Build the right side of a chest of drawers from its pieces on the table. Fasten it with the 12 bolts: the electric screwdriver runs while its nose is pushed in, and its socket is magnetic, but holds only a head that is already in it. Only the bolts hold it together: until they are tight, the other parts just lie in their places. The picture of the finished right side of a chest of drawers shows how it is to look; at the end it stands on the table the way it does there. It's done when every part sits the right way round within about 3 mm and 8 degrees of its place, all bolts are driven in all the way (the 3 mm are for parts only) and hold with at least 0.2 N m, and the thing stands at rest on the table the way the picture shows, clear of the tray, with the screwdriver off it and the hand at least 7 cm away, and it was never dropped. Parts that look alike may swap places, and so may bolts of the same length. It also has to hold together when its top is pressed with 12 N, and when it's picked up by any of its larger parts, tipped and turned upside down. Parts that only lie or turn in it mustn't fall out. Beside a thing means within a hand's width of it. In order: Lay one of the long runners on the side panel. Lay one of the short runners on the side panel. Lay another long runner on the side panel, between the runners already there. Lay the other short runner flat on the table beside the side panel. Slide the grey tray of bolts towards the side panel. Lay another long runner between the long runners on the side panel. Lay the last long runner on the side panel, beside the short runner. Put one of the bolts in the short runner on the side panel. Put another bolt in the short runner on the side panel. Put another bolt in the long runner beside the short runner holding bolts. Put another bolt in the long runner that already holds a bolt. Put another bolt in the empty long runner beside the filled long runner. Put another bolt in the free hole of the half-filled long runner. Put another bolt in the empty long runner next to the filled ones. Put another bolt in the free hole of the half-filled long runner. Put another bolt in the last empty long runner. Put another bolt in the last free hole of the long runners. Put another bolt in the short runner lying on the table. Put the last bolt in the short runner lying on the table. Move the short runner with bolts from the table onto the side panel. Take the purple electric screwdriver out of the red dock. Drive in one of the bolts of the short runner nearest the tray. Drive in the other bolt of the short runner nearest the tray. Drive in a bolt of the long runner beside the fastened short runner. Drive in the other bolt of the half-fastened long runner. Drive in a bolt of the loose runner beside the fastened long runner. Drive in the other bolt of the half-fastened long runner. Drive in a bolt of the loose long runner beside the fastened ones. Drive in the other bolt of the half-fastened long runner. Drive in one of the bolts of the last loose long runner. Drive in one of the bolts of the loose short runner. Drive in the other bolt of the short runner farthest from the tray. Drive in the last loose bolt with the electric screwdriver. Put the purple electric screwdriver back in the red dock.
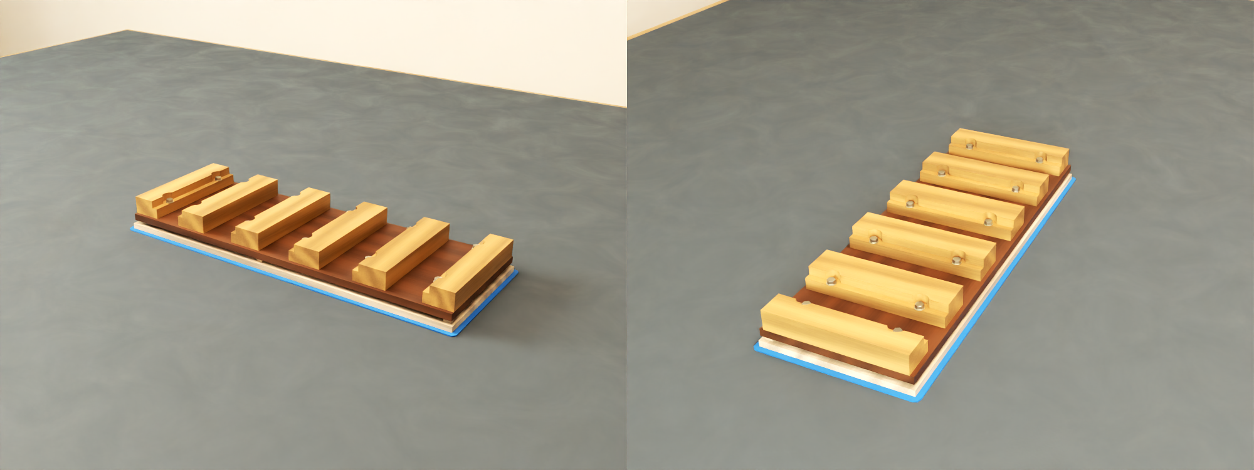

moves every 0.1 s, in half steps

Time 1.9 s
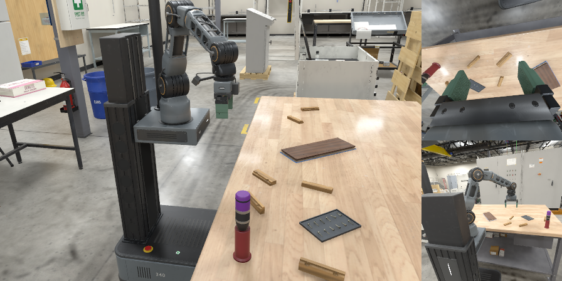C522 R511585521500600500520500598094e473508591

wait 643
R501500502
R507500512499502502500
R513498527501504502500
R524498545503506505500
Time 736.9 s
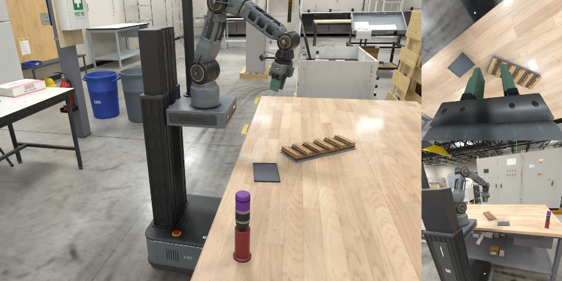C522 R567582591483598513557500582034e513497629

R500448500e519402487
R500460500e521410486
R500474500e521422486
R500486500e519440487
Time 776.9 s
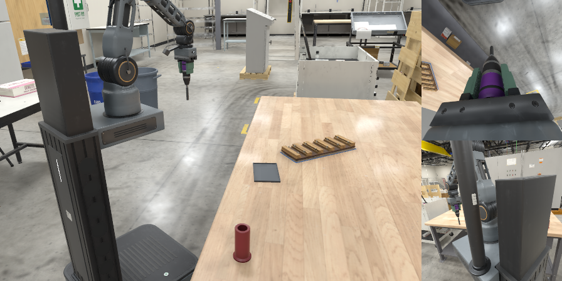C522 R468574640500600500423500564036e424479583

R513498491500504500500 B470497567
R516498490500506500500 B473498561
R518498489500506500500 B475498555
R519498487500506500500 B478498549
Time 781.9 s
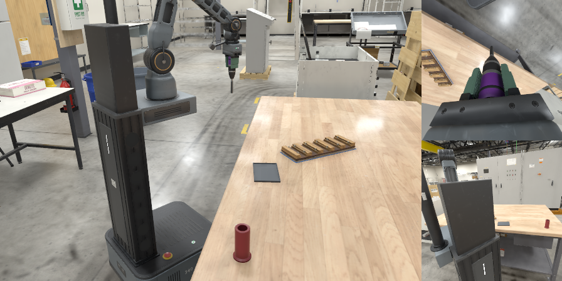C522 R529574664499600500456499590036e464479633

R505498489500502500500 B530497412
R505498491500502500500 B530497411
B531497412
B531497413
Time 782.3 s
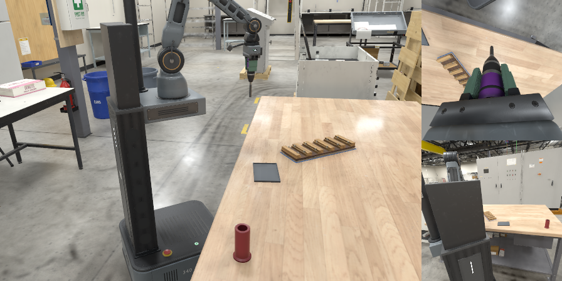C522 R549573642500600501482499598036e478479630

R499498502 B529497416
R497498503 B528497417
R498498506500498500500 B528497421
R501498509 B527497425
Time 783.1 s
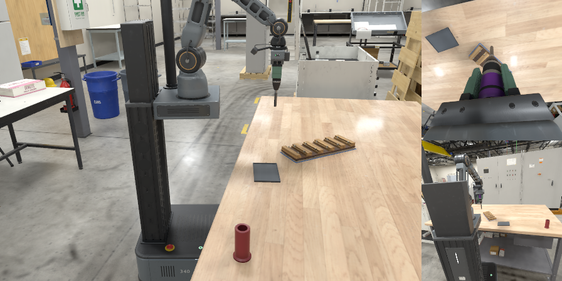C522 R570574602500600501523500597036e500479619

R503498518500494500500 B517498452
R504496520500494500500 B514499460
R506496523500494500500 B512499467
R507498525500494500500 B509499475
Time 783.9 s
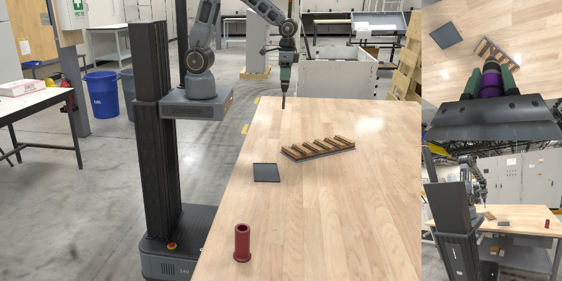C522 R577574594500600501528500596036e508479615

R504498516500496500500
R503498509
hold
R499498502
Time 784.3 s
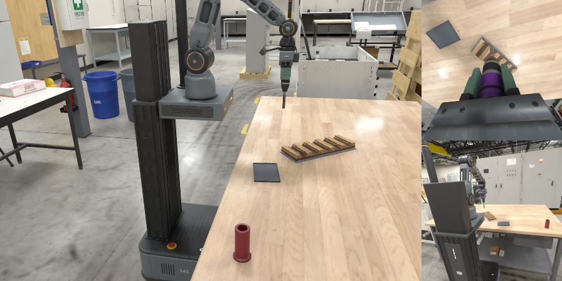C522 R577574596500600500527500596036e508479615

hold
R499496502500498500500
hold
hold
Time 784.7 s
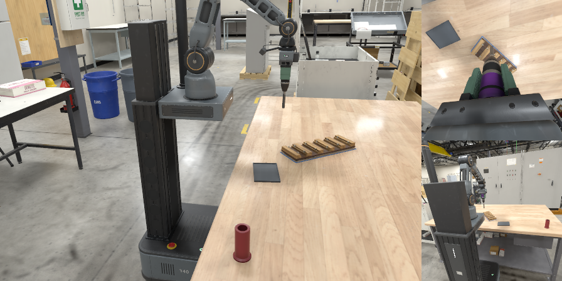C522 R577573596500600501526500597036e508479615

B500500500
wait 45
B503500498
R499498496 B512500494
R499498491500502500500 B520500489
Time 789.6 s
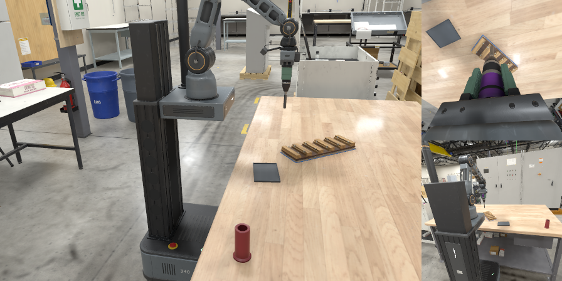C522 R578573595500600500527500596036e509479614

R502500488500504500500 B519500491
R499498496500502500500
R495496509500498500500
R498496512
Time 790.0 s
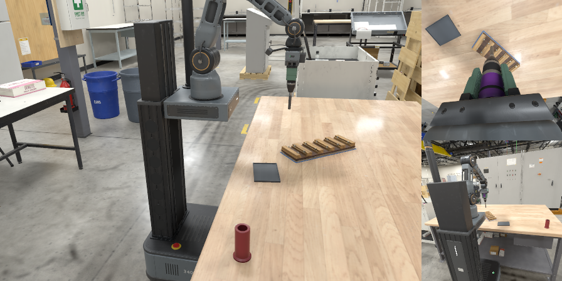C522 R582573592500600501529500596036e514479613

hold
hold
hold
hold
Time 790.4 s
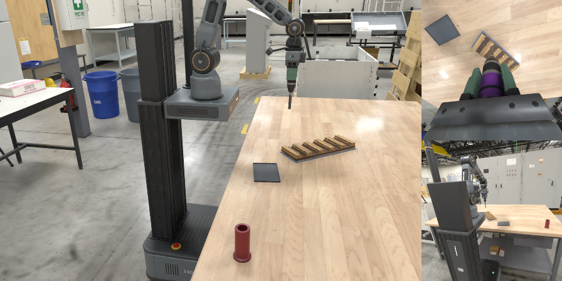C522 R583573592500600501529500596036e514479613

hold
hold
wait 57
R501500498
R500506494500498500500
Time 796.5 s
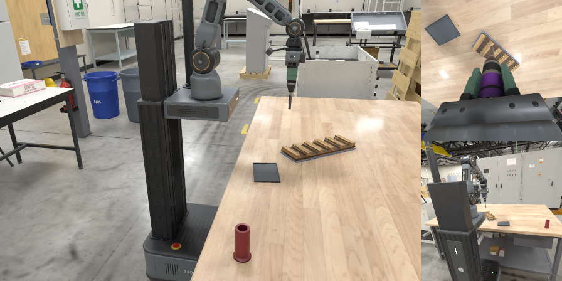C522 R583574592500600501529500596036e514479613

R502516488500496500500
R505532478500492500500
R506544468500488500500
R508556461500486500500
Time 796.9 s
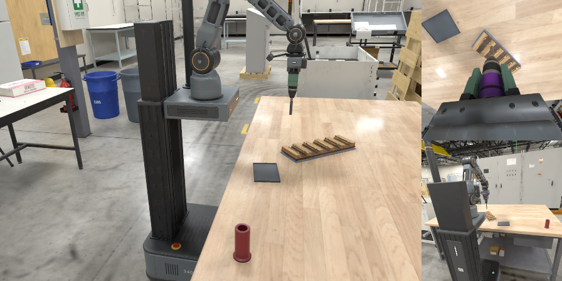C522 R584579589500600501525499597036e519481610

R509562457500484500500
R508566454499482498500
R510564455499482498500
R510562455498482499500
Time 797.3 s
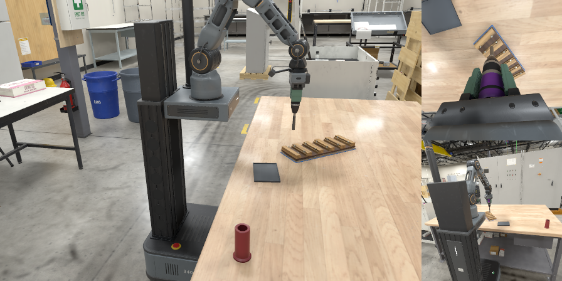C522 R586594578500600501511499599036e529486603

R511562457500484500500
R510556461500486500500
R508548467500488500500
R505532476498490499500
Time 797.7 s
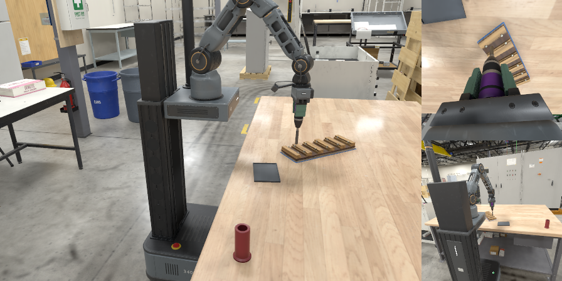C522 R588606570500600501501499600036e537493596

R504520487499494498500
R502508494
hold
hold
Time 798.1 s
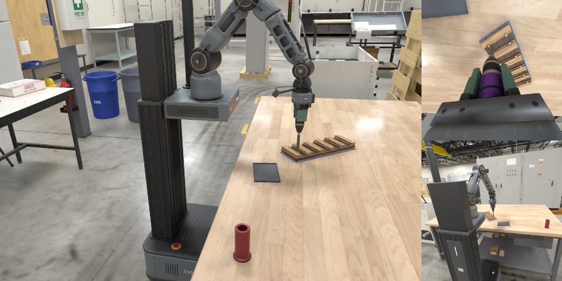C522 R588609568501600500498500600036e539495595

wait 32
R499500498
R500502494
R499504489
R500504487
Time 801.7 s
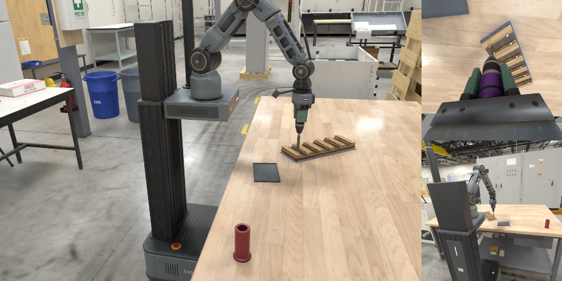C522 R588610567501600500498500600036e539496594

R499504489
R500502494
R499500498499500502500
hold
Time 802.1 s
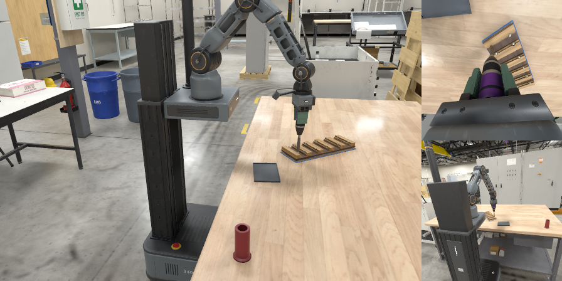C522 R588611566501600500498500600036e540496593

hold
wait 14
R502502501
R502504499
R500504500
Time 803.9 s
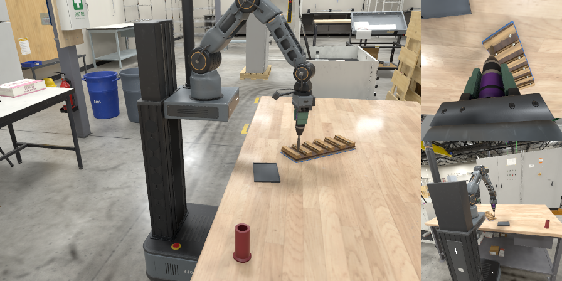C522 R588611566500600500498500600036e540497593

R500502500501500498500
R500502500
hold
hold
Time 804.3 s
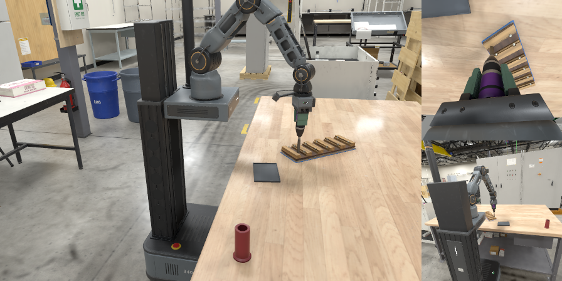C522 R588612566501600500498500600036e541497592

hold
R500498500
hold
hold
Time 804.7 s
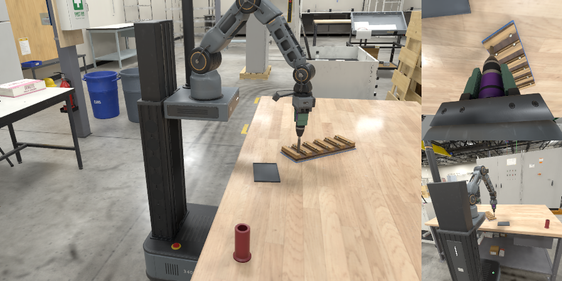C522 R588612566501600500498500600036e541497592

hold
hold
hold
hold
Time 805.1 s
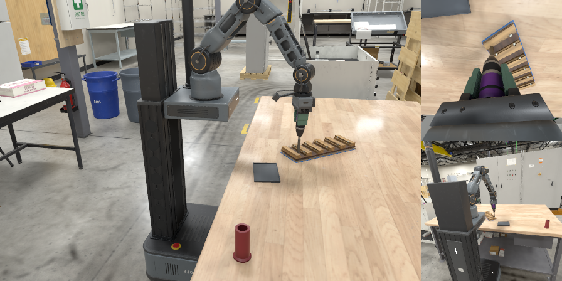C522 R588612566501600500498500600036e541497592

hold
hold
hold
hold
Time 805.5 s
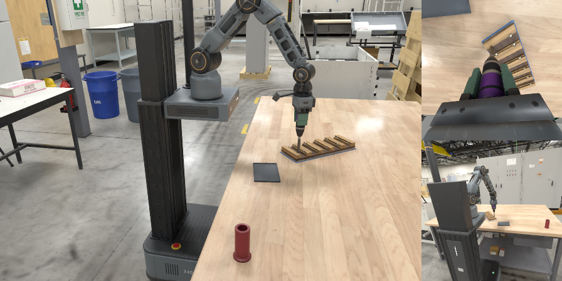C522 R588612566501600500498500600036e541497592

hold
hold
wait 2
R500502500
R500506500
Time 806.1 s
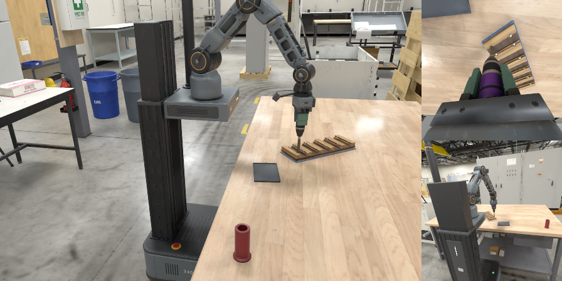C522 R588612566500600500498500600036e541497592

R500510500
hold
hold
R500506500
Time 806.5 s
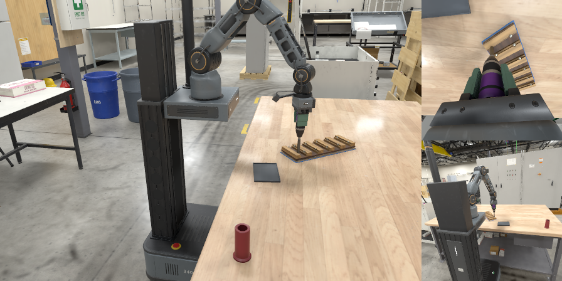C522 R588613566500600500498500600036e541498592

hold
R500508500
hold
hold
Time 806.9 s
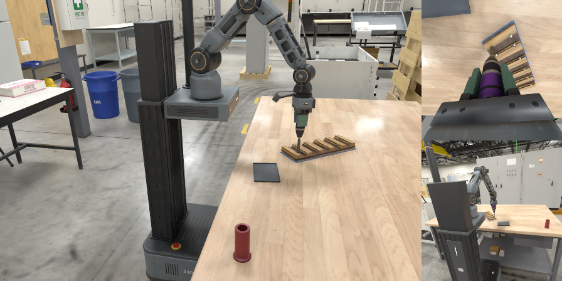C522 R588613565500600500498500600036e541498592

hold
R500508500
hold
hold
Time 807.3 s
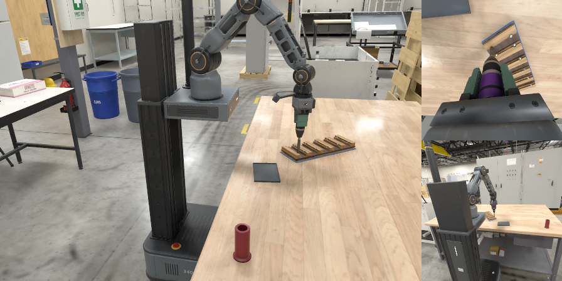C522 R588613565500600500498500600036e541498592

hold
R500508500
hold
hold
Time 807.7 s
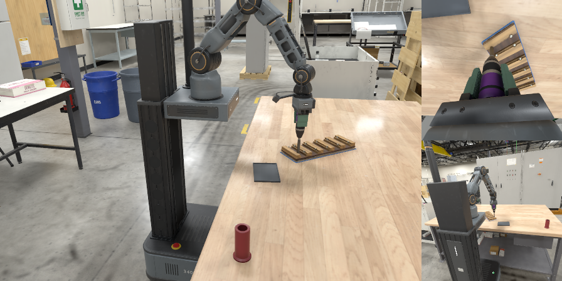C522 R588614565500600500498500600036e541498592

hold
R500508500
hold
hold
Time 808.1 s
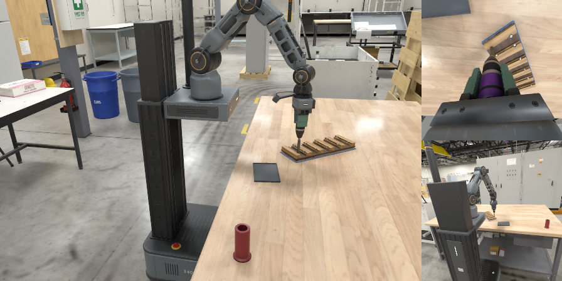C522 R588614565500600500498500600036e541498592

hold
R500508500
hold
hold
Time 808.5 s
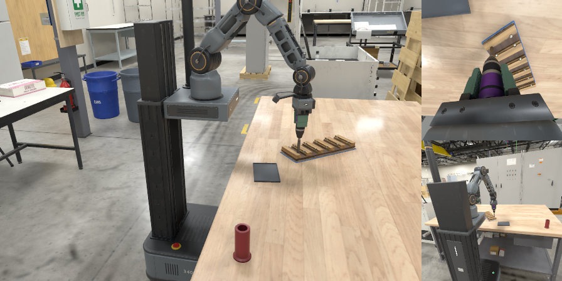C522 R588614565500600500498500600036e542498592

hold
R500508500
hold
hold
